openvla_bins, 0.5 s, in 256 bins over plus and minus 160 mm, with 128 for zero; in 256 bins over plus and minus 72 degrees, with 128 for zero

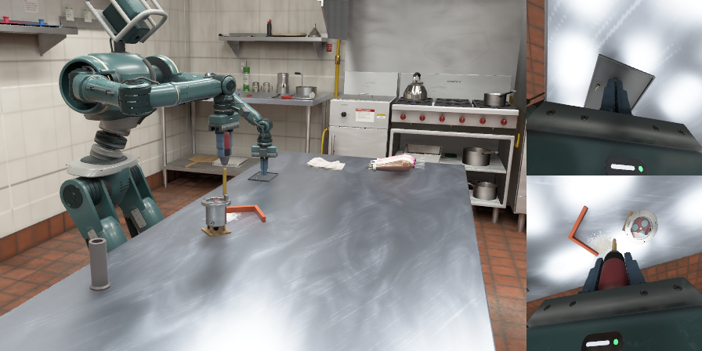R -121 -73 1638, 0 97 22, -43 20 -88, 36. L 4 -15 2342, -1 97 23, 99 5 -16, 2. Base. Camera 553, 1 -97 -24

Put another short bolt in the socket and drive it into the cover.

128 128 128 128 128 128 0 124 97 101 123 139 131 8 128 128 128
